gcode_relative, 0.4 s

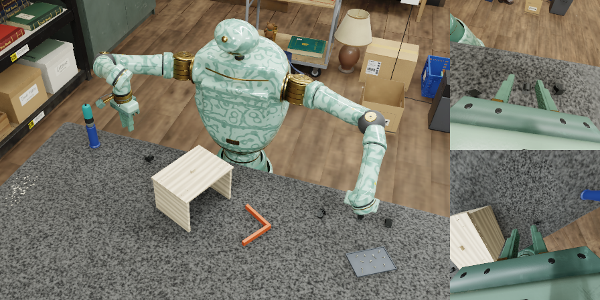R 448 -319 1038, 0 1 -100, -39 -92 -1, 26. L 353 558 856, -69 4 -73, 7 100 -1, 44. Base. Camera 1575 439 2087, -71 -24 -66, -33 94 2

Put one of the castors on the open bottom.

T1 G91 G1 X-0.5 Y-0.8 Z0.0
T2 G91 G1 X-4.8 Y14.9 Z-34.1 A0.0 B0.9 C0.1 S43.9
